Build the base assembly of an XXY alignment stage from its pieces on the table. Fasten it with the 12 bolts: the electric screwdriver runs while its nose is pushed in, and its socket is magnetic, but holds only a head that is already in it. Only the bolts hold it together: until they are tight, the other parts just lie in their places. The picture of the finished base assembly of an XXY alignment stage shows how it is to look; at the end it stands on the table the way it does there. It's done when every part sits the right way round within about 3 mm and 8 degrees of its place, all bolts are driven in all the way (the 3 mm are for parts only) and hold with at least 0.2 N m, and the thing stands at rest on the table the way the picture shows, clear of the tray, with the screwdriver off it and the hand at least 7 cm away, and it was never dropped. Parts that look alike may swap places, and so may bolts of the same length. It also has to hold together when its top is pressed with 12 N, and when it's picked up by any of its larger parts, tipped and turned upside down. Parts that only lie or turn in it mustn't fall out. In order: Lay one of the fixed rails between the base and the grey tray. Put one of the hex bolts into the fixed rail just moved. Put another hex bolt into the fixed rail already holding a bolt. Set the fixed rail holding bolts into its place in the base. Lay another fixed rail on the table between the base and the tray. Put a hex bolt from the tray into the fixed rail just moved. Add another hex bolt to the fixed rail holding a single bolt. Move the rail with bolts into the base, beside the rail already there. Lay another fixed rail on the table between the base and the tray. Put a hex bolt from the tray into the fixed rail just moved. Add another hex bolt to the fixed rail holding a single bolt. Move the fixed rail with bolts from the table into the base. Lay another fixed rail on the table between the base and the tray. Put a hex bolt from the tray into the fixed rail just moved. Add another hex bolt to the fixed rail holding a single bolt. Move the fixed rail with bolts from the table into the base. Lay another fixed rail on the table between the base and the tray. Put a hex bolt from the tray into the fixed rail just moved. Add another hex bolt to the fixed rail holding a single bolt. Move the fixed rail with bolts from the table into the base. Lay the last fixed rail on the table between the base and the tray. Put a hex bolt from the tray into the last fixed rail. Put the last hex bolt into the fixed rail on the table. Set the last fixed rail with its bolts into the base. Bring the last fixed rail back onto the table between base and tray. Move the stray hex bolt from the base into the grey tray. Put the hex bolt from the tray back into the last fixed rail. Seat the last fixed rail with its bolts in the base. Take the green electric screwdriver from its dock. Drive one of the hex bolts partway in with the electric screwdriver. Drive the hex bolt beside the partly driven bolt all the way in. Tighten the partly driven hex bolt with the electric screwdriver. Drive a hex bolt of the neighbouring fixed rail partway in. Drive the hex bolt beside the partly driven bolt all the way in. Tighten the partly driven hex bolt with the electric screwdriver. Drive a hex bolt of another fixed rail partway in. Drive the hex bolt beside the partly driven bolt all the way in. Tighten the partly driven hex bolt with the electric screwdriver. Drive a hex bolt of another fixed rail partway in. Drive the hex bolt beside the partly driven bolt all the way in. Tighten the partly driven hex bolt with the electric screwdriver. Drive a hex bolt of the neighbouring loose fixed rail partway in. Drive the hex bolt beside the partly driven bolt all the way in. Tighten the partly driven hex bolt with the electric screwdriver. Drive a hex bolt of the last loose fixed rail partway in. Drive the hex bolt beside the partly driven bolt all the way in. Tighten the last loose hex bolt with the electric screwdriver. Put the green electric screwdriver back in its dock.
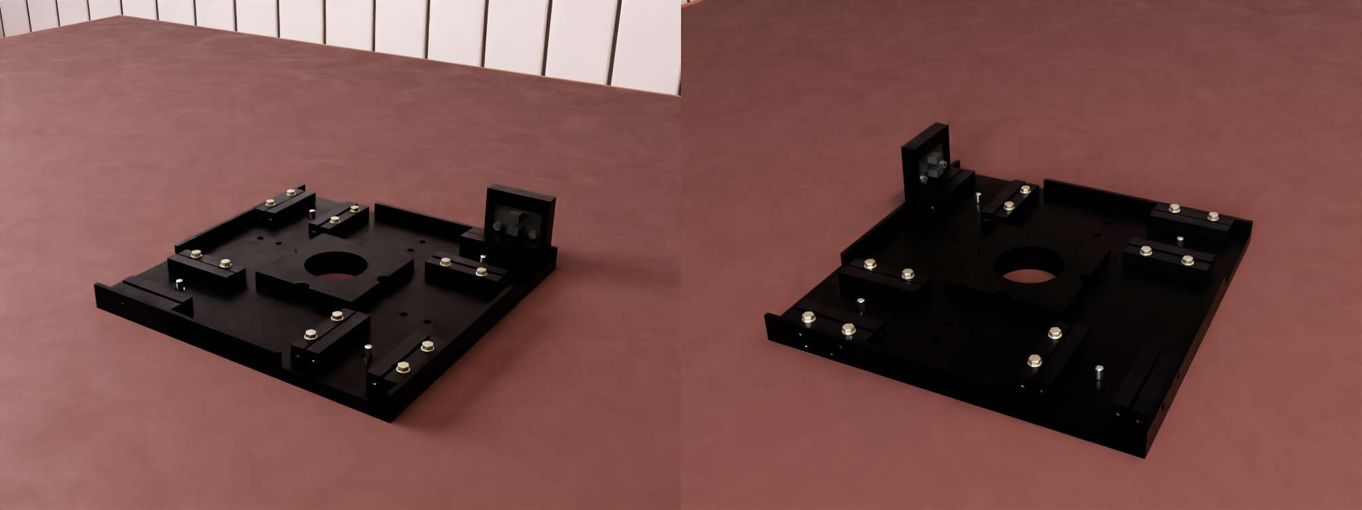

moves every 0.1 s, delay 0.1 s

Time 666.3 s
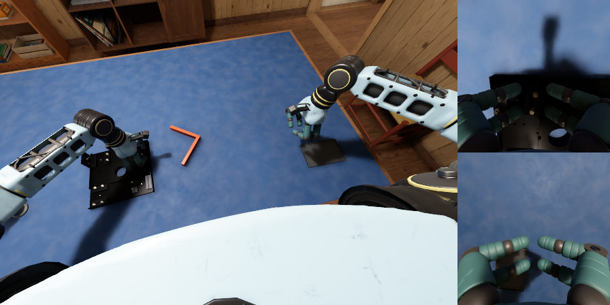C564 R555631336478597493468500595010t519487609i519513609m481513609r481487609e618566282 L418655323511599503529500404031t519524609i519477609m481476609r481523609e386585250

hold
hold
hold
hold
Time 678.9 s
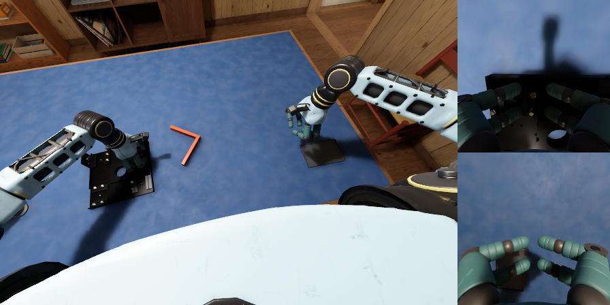C564 R555631336478597493468500595010t519487609i519513609m481513609r481487609e618566283 L418656322511599503529500404031t519524609i519477609m481476609r481523609e386585250

hold
hold
hold
hold
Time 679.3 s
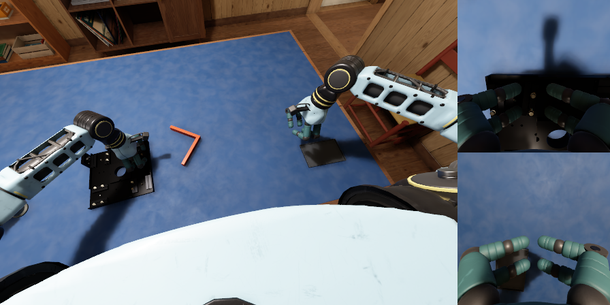C564 R555631336478597493468500595010t519487609i519513609m481513609r481487609e618566283 L418656322511599503529500404031t519524609i519477609m481476609r481523609e386585250

hold
hold
hold
hold
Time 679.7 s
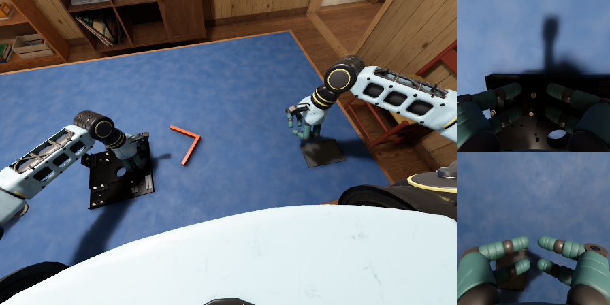C564 R555631336478597493468500595010t519487609i519513609m481513609r481487609e618566283 L418656322511599503529500404031t519524609i519477609m481476609r481523609e386585250

hold
hold
hold
hold
